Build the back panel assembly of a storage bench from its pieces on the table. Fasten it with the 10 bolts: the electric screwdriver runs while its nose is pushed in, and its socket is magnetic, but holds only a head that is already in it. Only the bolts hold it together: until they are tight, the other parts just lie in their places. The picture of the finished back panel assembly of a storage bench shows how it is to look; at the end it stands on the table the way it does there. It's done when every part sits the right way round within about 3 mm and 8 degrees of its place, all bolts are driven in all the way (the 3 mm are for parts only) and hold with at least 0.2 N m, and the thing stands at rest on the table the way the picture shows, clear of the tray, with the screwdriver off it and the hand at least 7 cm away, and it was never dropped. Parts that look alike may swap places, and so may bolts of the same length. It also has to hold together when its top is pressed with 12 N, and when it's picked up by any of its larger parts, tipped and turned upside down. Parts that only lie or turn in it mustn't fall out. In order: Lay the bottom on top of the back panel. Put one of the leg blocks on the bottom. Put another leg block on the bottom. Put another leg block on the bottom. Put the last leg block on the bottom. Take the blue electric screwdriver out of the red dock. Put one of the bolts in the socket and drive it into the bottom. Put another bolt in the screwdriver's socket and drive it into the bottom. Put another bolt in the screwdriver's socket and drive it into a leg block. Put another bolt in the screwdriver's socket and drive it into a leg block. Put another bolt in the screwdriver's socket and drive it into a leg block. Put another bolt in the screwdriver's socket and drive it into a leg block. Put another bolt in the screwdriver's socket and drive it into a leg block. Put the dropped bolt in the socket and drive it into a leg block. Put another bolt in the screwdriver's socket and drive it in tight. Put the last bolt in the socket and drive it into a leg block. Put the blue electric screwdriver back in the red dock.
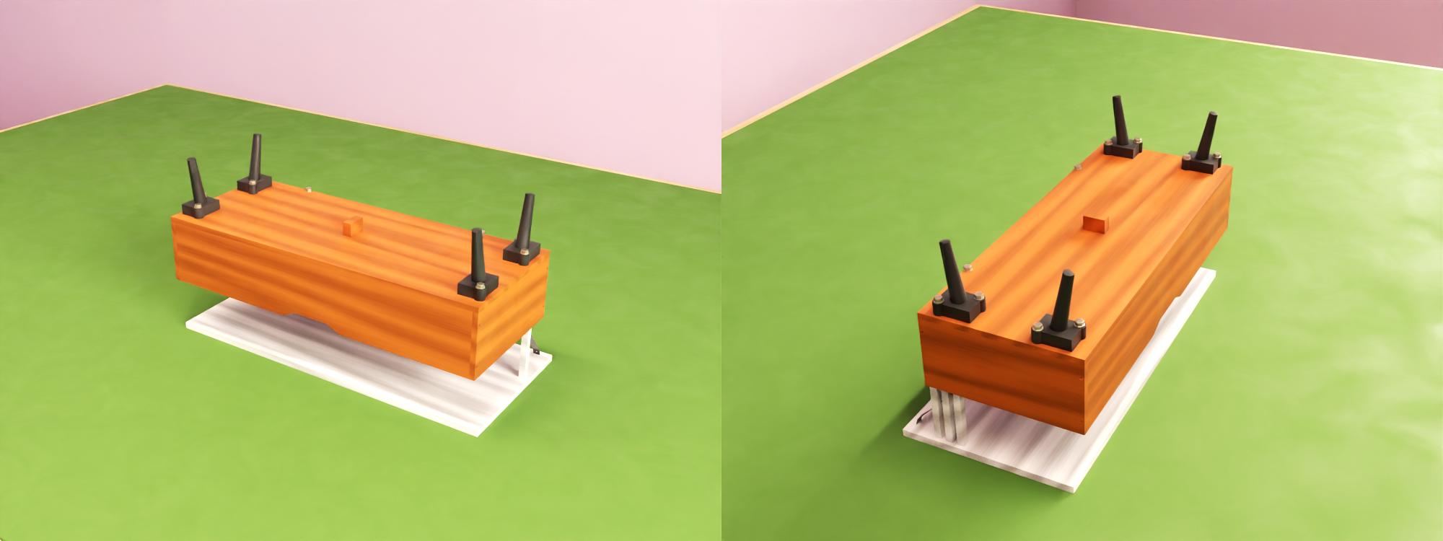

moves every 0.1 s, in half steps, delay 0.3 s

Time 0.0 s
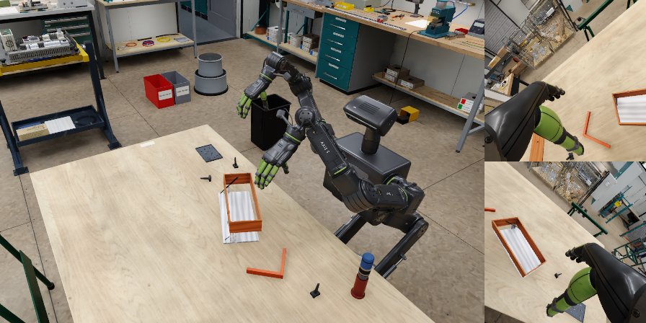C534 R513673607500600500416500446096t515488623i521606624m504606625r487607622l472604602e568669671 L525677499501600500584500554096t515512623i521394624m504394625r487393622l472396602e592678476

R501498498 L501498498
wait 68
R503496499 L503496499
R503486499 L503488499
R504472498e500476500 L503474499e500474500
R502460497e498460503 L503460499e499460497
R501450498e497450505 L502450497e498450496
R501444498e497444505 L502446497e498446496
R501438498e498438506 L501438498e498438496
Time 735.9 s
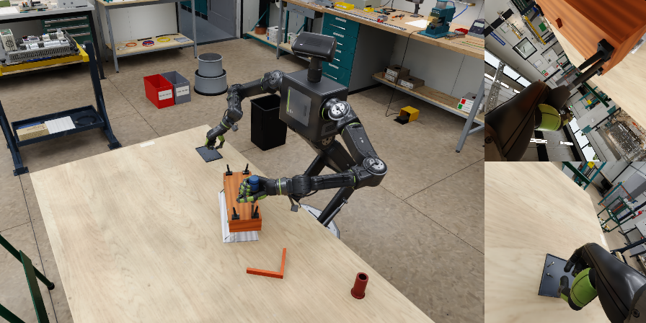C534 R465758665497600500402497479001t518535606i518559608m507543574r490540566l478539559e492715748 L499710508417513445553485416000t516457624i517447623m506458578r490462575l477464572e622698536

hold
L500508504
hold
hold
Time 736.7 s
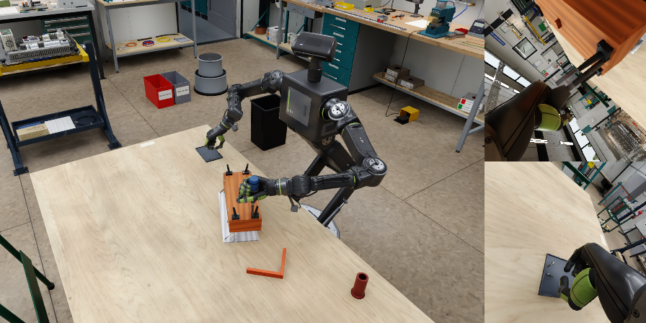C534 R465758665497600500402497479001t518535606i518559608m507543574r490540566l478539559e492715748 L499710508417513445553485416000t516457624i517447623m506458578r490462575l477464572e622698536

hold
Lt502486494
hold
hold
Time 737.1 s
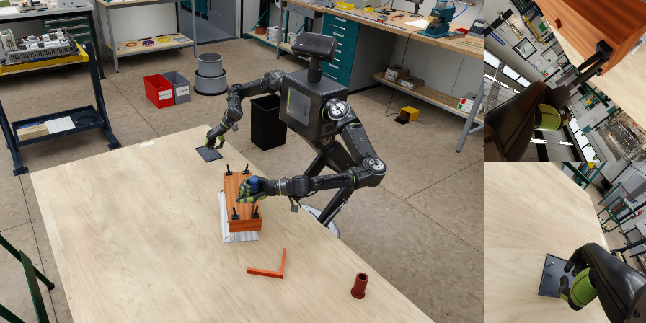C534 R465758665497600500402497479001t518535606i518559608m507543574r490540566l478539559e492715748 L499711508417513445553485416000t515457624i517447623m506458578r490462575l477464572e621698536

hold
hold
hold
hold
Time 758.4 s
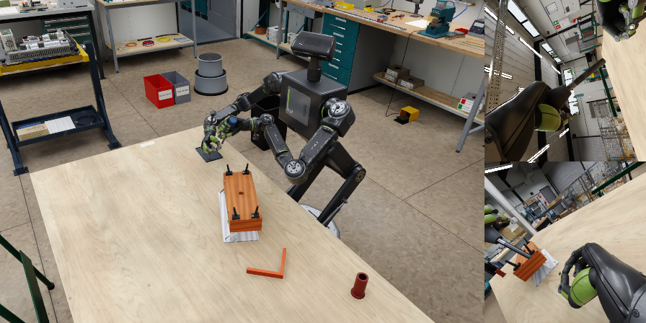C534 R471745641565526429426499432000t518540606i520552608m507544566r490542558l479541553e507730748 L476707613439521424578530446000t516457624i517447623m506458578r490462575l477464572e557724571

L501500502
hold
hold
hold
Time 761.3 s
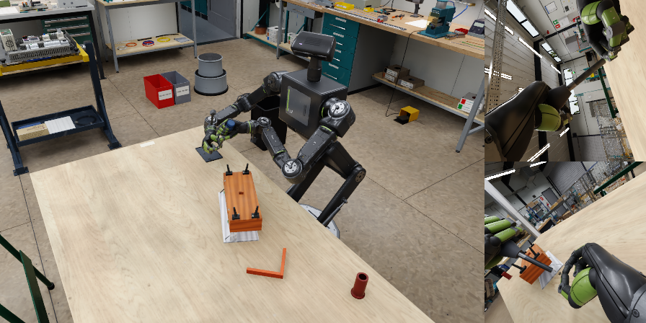C534 R472742640566523429427500432000t518540606i520552608m507544566r490542558l479541553e507730748 L474713617439521423579530446000t516457624i517447623m506458578r490462575l477464572e556727575

R505490497
hold
hold
hold
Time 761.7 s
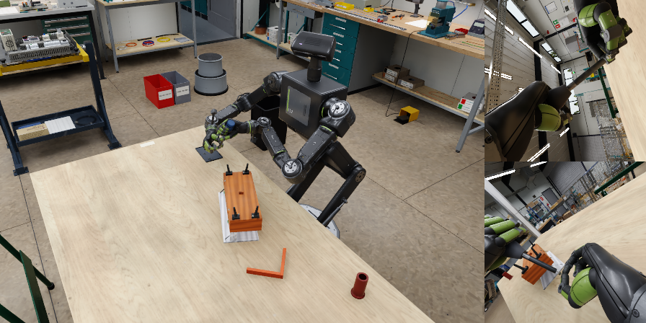C534 R473741639566523429427500432000t518540606i520552608m507544566r490542558l479541553e507730748 L474713617439521423579530446000t516457624i517447623m506458578r490462575l477464572e556727575

hold
hold
hold
Ri500496497
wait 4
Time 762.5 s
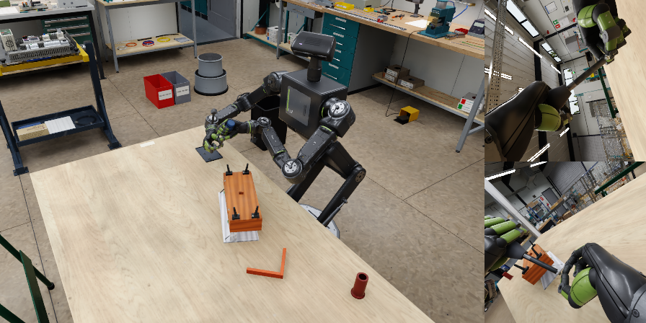C534 R473741639566523429427500432000t518540606i519552608m507544566r490542558l479541553e507729748 L474713617439521423579530446000t516457624i517447623m506458578r490462575l477464572e556727575

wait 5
Rt500502499
hold
hold
hold
hold
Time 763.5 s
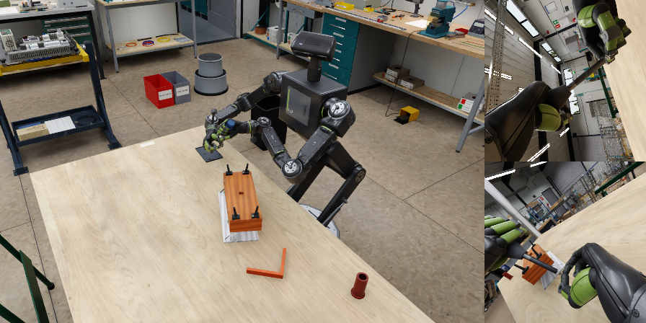C534 R473741639566523429427500432000t518539606i519552608m507544566r490542558l479541553e507729748 L474713617439521423579530446000t516457624i517447623m506458578r490462575l477464572e556727575

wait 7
Rm500500501r500500501l500500501
R503496498m500500502r500499502l500499502
R503494498m500499503r500499503
R503494498l501499502
R503494498m499500502r500500502
R505494497
R503492498l500500501
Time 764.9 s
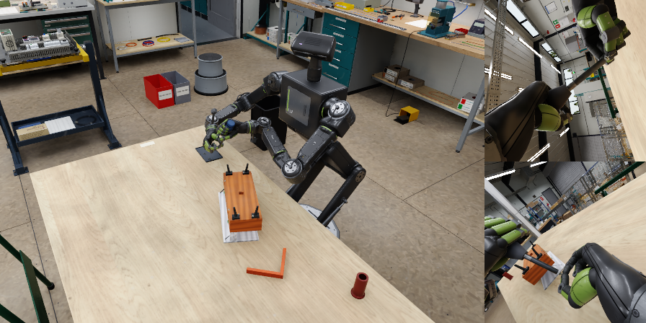C534 R473740638566523429427500432000t518539606i519552608m507544568r490541560l478540554e506729748 L474713617439521423579530446000t516457624i517447623m506458578r490462575l477464572e556727575

R503492498m500500501
R503492498
R503492498505502501500
R505490497508502502500t500503499i501495497
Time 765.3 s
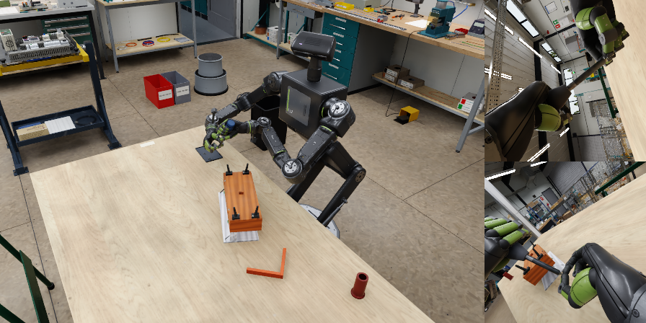C534 R474739638566523429427500432000t518539606i519552608m506544569r490541562l479540556e506729748 L474713617439521423579530446000t516457624i517447623m506458578r490462575l477464572e556727575

R506490499509502504500t500504498i501494496m500500499r500500499l500500499
R506490499511504503500t501505498
R505488497511502503500t501506498i502493496
R506484494507502503500i502493495m500501499r500500499l500501499
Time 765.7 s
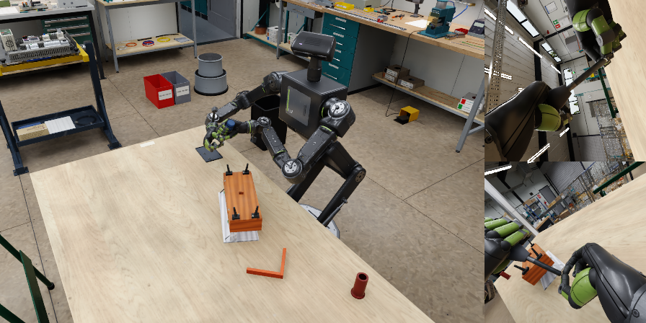C534 R474738638565527429426502433000t518539606i519552608m506543569r490541562l479540556e505727750 L474713617439521423579530446000t516457624i517447623m506458578r490462575l477464572e556727575

R508484493503500501500t501507497i501492495m500501498
R509484495t502508496i498492495r499501498l500501499 L503502501501498502500
R509488495t502508495i498494497l500500499
Rt503507497m500500499
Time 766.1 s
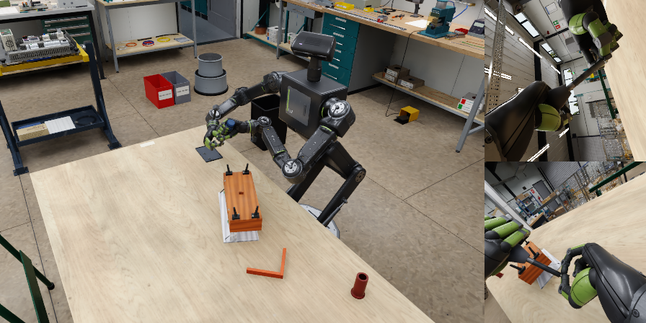C534 R474737637563532430425505434000t517540606i523549606m506544568r490541560l478541555e501721752 L475712618439522424578531446000t516457624i517447623m506458578r490462575l477464572e556726575

R507494496t504505499i501495498
Rt504503500i501497499m500500501r500500501l501500501
Rt504503499m500499502r500499502
Rm500499503l501499502
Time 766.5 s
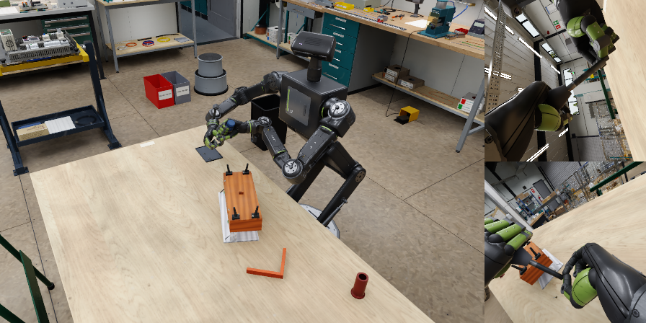C534 R474736637564532430425505434000t514541605i520550607m506544566r490542559l478541554e501721752 L475713617439522424578531446000t516457624i517447623m506458578r490462575l477464572e556727575

hold
Rr500500501
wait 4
R506498499
R504504500
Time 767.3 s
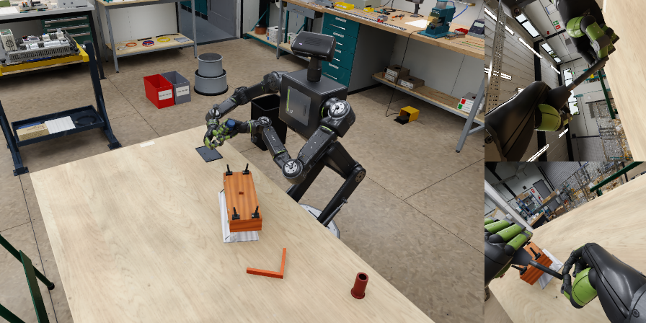C534 R474736637564532430425505434000t514541605i520550607m506543569r490541562l479540556e501721752 L475712617439522424578531446000t516457624i517447623m506458578r490462575l477464572e556727575

R503506501m500500499r500500499l500500499
R504508502m500501498l500501499
R502510503r500501498l500501498
R500512504m500501498r500501498
R500512504m500500498r500501498l500500498
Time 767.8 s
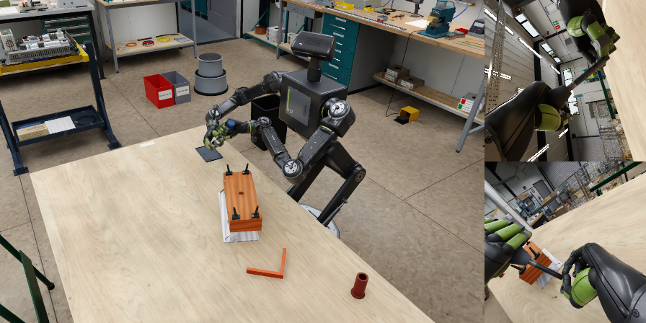C534 R474737638564532430425505434000t515541606i520550607m506543569r490541561l479540556e502722752 L475713617439522424578530446000t516457624i517447623m506458578r490462575l477464572e556727575

R498512504t502503499i499498499
R498512504
R499512505m500500501l501500501
R499506503r500500501
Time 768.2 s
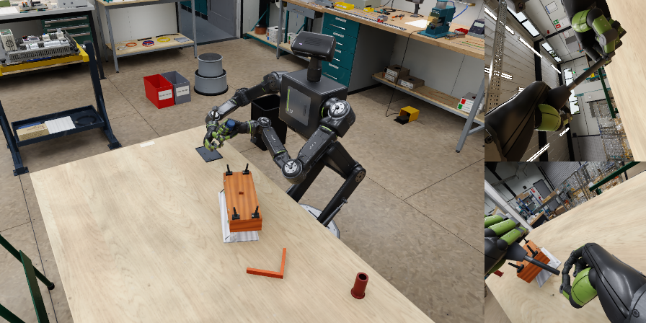C534 R473740639564532430425505434000t516540606i520550607m506545566r490542559l478541554e503723752 L474713617439521423578531446000t516457624i517447623m506458578r490462575l477464572e556727575

hold
Rt502503499m500500501
hold
hold
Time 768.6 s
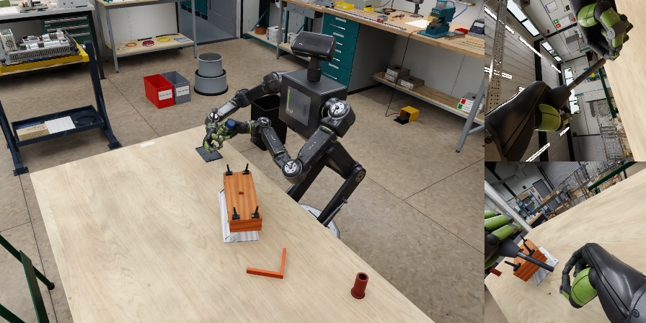C534 R473743640564532430425505434000t516540606i519550608m506544566r490542559l479540554e504724751 L474713617439521423578531446000t516457624i517447623m506458578r490462575l477464572e556727575

Rm500500501r500499501
Rl500500501
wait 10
Ri501498499
hold
hold
Ri500498499
hold
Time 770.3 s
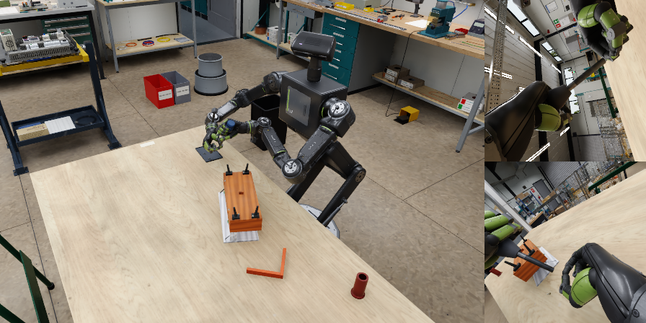C534 R473743639564532430425505434000t516540607i520550608m507544568r490541561l479540555e504724751 L474713617439521423578531446000t516457624i517447623m506458578r490462575l477464572e556727575

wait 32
R501502502501500502500t501502499
R495514508505500504500t501500499i499502499m500500502r500500502l500499501
R488518512511498510500t501497500i499506500m500499504r500499503l500500502
R484506512522494521500t501495500i499508500m500499504r500498504l500500503
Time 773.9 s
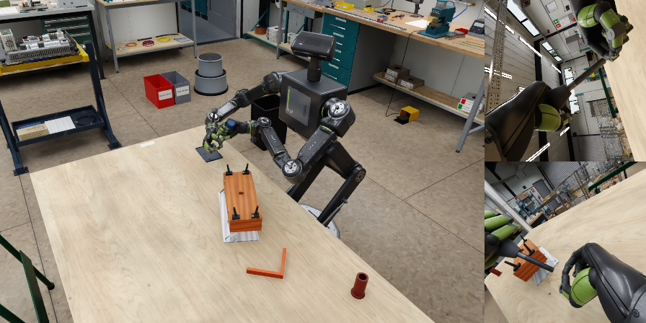C534 R472743639564532430425505434000t516540607i520550608m506544568r490541561l479540555e504724751 L474713617439521423578531446000t516457624i517447623m506458578r490462575l477464572e556727575

R484488508533490531500m500499504r500499503
R486474504537490538500m500500502r500500502
R489466502538490540500m500501502l500499502
R491462501536490539500r500501501
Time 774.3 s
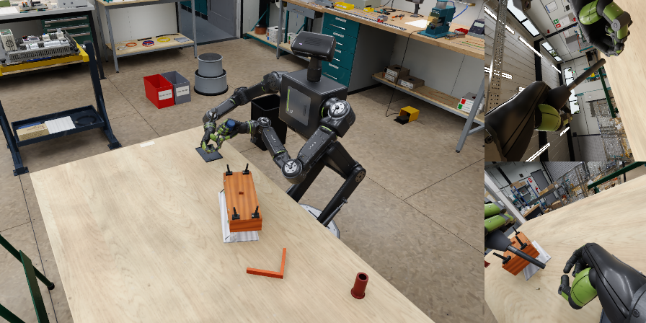C534 R469745642560552440427505431000t517536607i519558608m507543572r490539565l478540558e498718752 L474713617439521423578531446000t516457624i517447623m506458578r490462575l477464572e556727575

R493464500536490539500
R495466499535490542500
R496466498535490542500
R498468497533490543500
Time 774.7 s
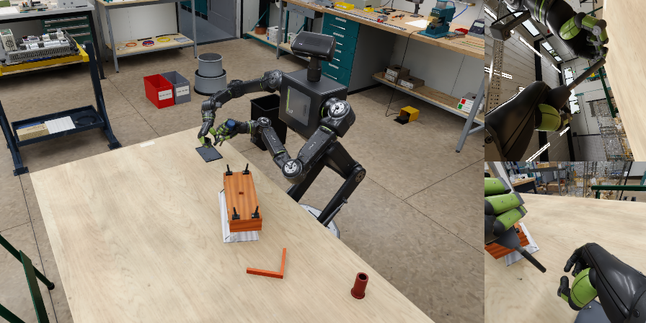C534 R466740643546579459431503428001t517535607i518559608m507544574r490540566l478539559e492710751 L474713617439521423579531446000t516457624i517447623m506458578r490462575l477464572e556727575

R498476497532490541500
R501488497527490537500
R502500496521492531500
R503512498514496519500
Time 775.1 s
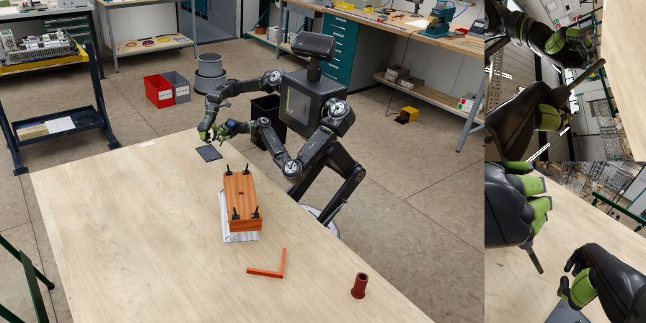C534 R463734644519597485436501423001t517535607i518559608m507544574r490540566l478539560e485706744 L474713617439521423578531446000t516457624i517447623m506458578r490462575l477464572e556727575

R503518498508498509500
hold
hold
hold
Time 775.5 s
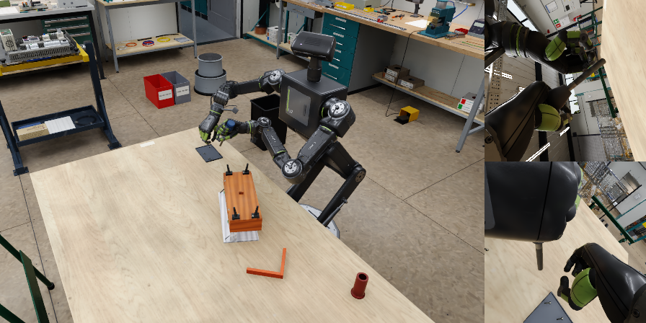C534 R462736644501600500439500421001t517535607i518559608m507544574r490540566l478539560e482707738 L474713617439521423578531446000t516457624i517447623m506458578r490462575l477464572e556727575

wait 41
R499498505
R492498521
R483498541
R473496563
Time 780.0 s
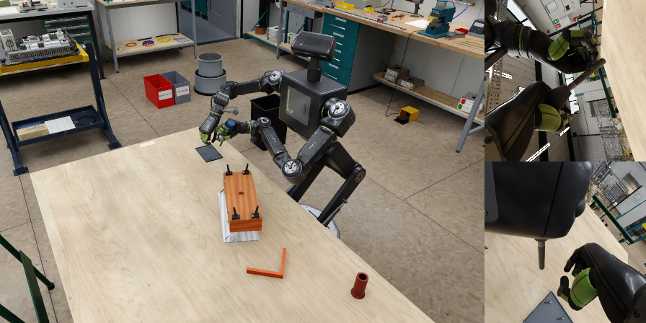C534 R462737644500600501439501420001t517535607i518559608m507544574r490540566l478539560e482707737 L474713617439521423578531446000t516457624i517447623m506458578r490462575l477464572e556727575

R464498580
R461498587
R462498584
R464498576
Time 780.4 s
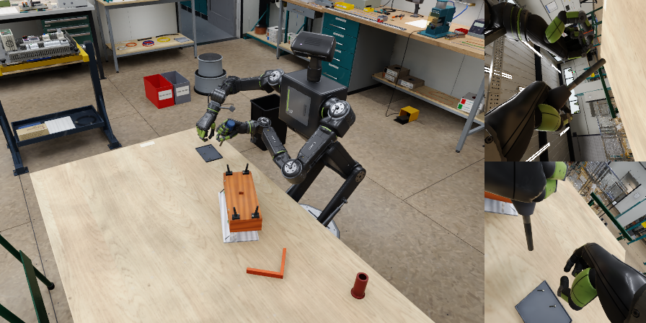C534 R457737656500600501439501420001t517535607i518559608m507544574r490540566l478539560e485703746 L474713617439521423578531446000t516457624i517447623m506458578r490462575l477464572e556727575

R469498561
R481500542
R490498525
R497498511
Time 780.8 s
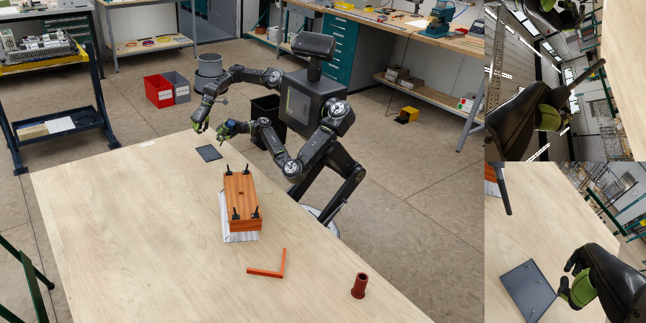C534 R448737673500600501439500420001t517535607i518559608m507544574r490540566l478539560e493691761 L474713617439521423578531446000t516457624i517447623m506458578r490462575l477464572e556727575

hold
R503498501
hold
hold
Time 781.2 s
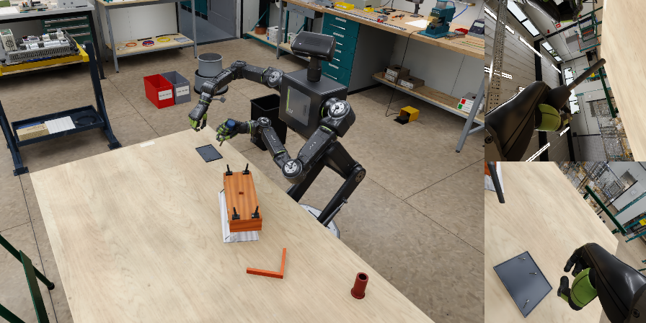C534 R446737678500600501439501420001t517535607i518559608m507544574r490540566l478539560e496686764 L474713617439521423578531446000t516457624i517447623m506458578r490462575l477464572e556727575

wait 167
R503496498500498500500
R504498495500490500500
R506500494498480501500
R506502491498466501500
R507502489500456500500
R509502488500450500500
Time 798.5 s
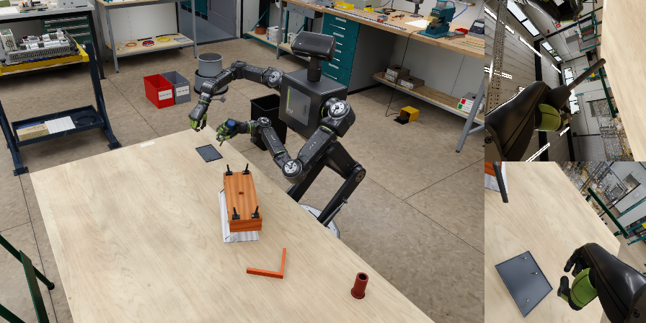C534 R446737678500600501444501417001t517535607i518559608m507544574r490540566l478539560e496687764 L474713617439521423578531446000t516457624i517447623m506458578r490462575l477464572e556727575

R509504488498446501500
R509504488498446501500
R509504488500446500500
R509506488500446500500
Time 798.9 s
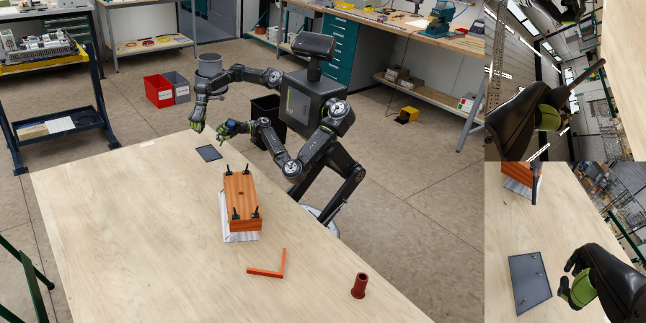C534 R447739675500600500480500402001t517535607i518559608m507544574r490540566l478539560e493692760 L474713617439521423578531446000t516457624i517447623m506458578r490462575l477464572e556727575

R511506487500446500500e474524462
R512506488501446502500
R512504488501446502500
R512506488500446500500
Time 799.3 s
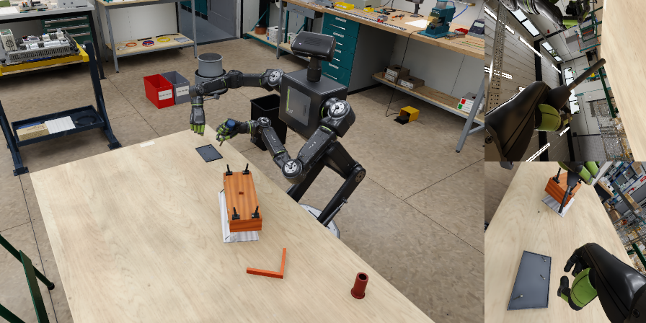C534 R449740673500600499516499401001t517535607i518559608m507544574r490540566l478539560e489697754 L474713617439521423578531446000t516457624i517447623m506458578r490462575l477464572e556727575

R512506488500446500500
R512506488500446500500
R512506488500446500500
R512508488500446500500
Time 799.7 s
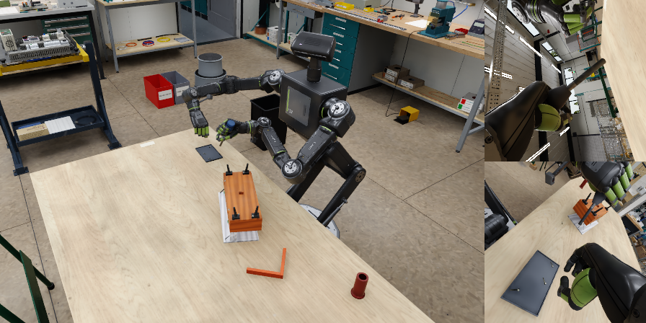C534 R451742670500600499555499417001t517535607i518559608m507544574r490540566l478539560e484702745 L474713617439521423578531446000t516457624i517447623m506458578r490462575l477464572e556727575

R511506487500446500500
R511506487500446500500e481498449
R512506488500448500500e480484456
R513506490502448499500e480476459
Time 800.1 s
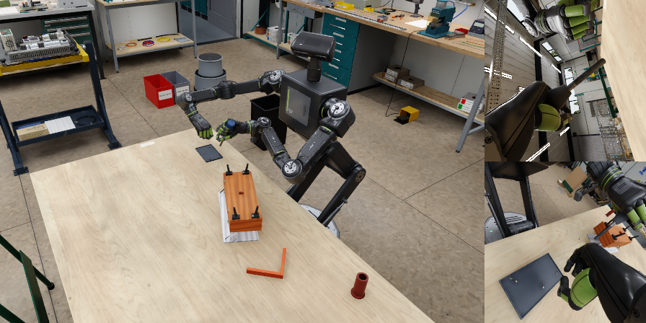C534 R453744667501600498584498446001t517535607i518559608m507544574r490540566l478539560e479705733 L474713617439521423578531446000t516457624i517447623m506458578r490462575l477464572e556727575

R512506488502446499500e480474459
R512506488500446500500e482474459 Le496496498
R512506488500448500500e486472462
R513506490500448500500e487472463
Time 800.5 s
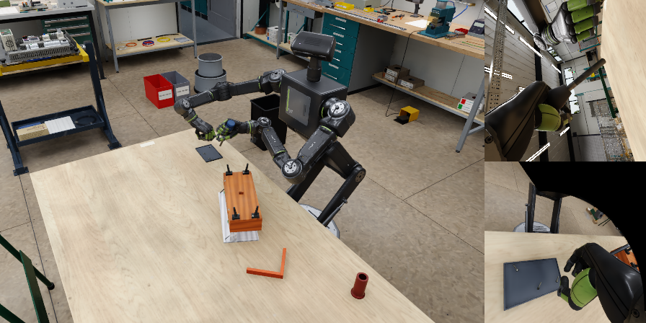C534 R455747665503600500599497490001t517535607i518559608m507544574r490540566l478539560e473701721 L474713617439521423579531446000t516457624i517447623m506458578r490462575l477464572e556727575

R513508490500446500500e487474463
R513508490500446500500e490472464
R512508488500446500500e492472463
R509510488500446500500e493470462
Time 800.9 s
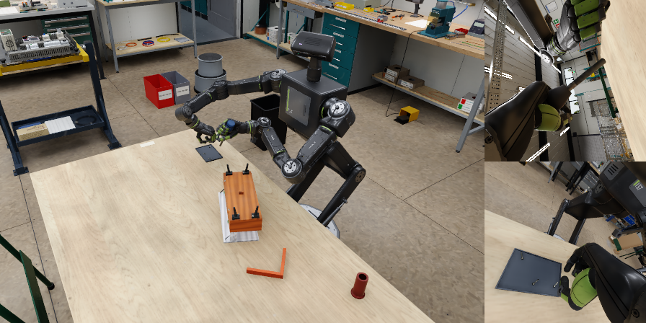C534 R457748663503600500597497526001t517535607i518559608m507544574r490540566l478539560e471696715 L474713617439521423579531446000t516457624i517447623m506458578r490462575l477464572e556726575

R510512489500448500500e494470464
R511510491500448500500e496468467
R511512491501448502500e496470467
R511512491501452502500e497470469
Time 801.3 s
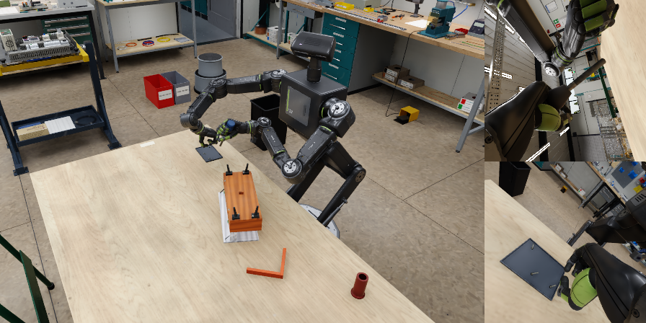C534 R459751660503600501574497567001t517535607i518559608m507544574r490540566l478539560e469688705 L474713617439521423578531446000t516457624i517447623m506458578r490462575l477464572e556726575

R510514494500460500500e499480475
R506516494500476500500
R503520498500490500500
R502512499500496500500
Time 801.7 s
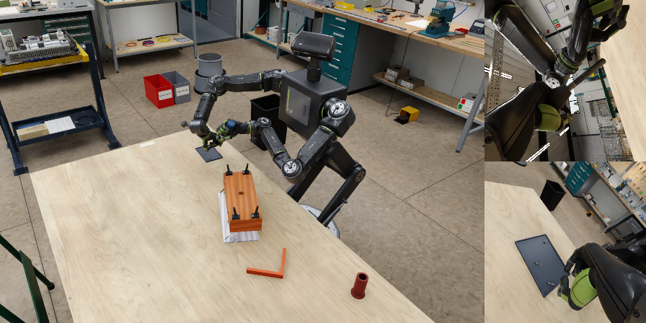C534 R461755658502600503546497589001t517535607i518559608m507544574r490540566l478539560e468682699 L474713617439521423578531446000t516457624i517447623m506458578r490462575l477464572e556726575

hold
hold
hold
hold
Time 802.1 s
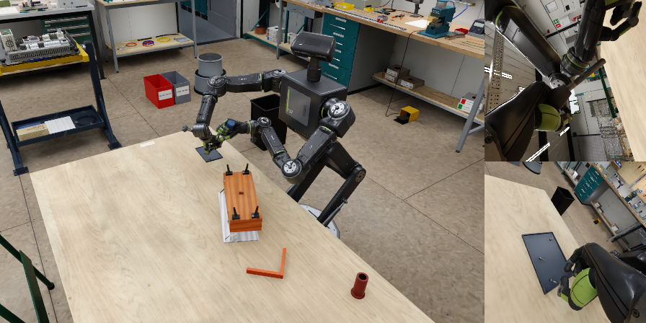C534 R461758658502600503541497591001t517535607i518559608m507544574r490540566l478539560e468683698 L474713617439521423578531446000t516457624i517447623m506458578r490462575l477464572e556726575

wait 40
R502508499
R503522498
R503534498500498500500
R502536499501498502500
R503530498
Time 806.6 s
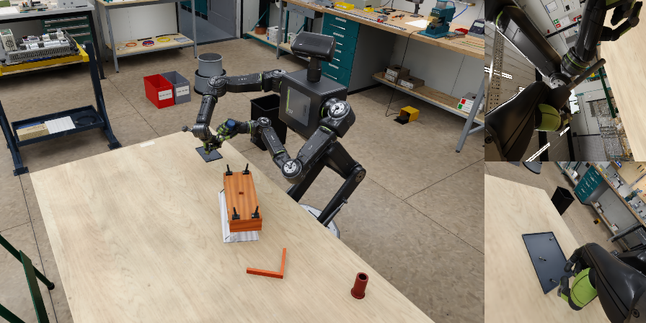C534 R461760658502600503541497591001t517535607i518559608m507544574r490541566l478539560e469685697 L474713617439521423578531446000t516457624i517447623m506458578r490462575l477464572e556726575

R504522500
R503512501
hold
hold
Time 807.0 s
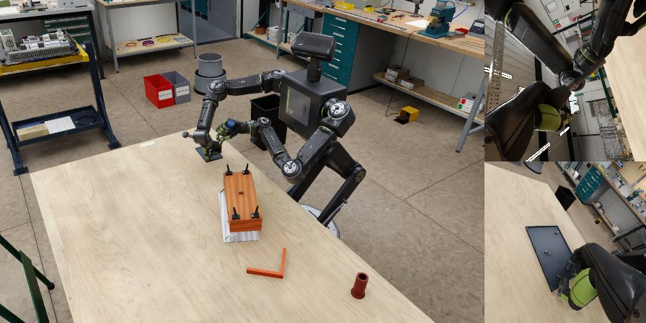C534 R461767657502600503540496591001t517535607i518559608m507544574r490541566l478539560e469689696 L474713617439521423578531446000t516457624i517447623m506458578r490462575l477464572e556726575

R503498501
hold
Rt501499500
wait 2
R503498501500506500500
R504498502500522500500
R504500502500534500500
